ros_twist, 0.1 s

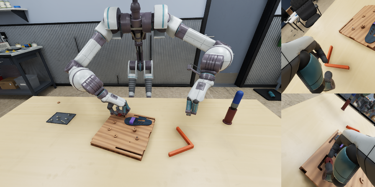R 651 -66 34, 0 0 -100, 0 100 0, 8, tips 24 39 133, 26 78 135, 9 55 81. L 722 331 134, -1 0 -100, -87 50 1, 16, tips 24 -33 133, 26 -84 135, 9 -54 93. Base. Camera 1233 127 550, -85 -9 -52, -8 100 -3

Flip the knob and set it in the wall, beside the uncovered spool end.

right_twist: {linear: {x: -0.009, y: -0.003, z: -0.030}, angular: {x: 0.00, y: 0.00, z: 0.00}}
right_gripper: {position: 0.000}
right_thumb: {thumb_x: 0.000, thumb_y: 0.000, thumb_z: 0.000}
right_index: {index_x: 0.000, index_y: 0.000, index_z: 0.000}
right_middle: {middle_x: 0.000, middle_y: 0.000, middle_z: 0.000}
left_twist: {linear: {x: 0.000, y: 0.000, z: 0.000}, angular: {x: 0.00, y: 0.00, z: 0.00}}
left_gripper: {position: 0.016}
left_thumb: {thumb_x: 0.000, thumb_y: 0.000, thumb_z: 0.000}
left_index: {index_x: 0.000, index_y: 0.000, index_z: 0.000}
left_middle: {middle_x: 0.000, middle_y: 0.000, middle_z: 0.000}
cmd_vel: {linear: {x: 0.000, y: 0.000}, angular: {z: 0.00}}
